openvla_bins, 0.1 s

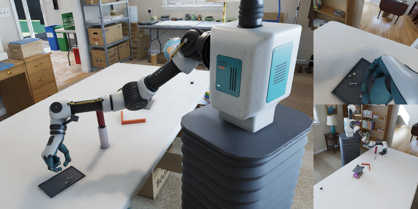R -366 253 996, 35 91 22, -47 38 -80, 4, tips 17 33 106, 18 60 108, 6 43 74, -10 40 66, -22 39 60. Base. Camera 682, -4 -90 -43

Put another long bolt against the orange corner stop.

130 130 128 128 129 128 10 128 128 128 128 128 128 128 128 128 128 128 128 128 128 128 128 128 128
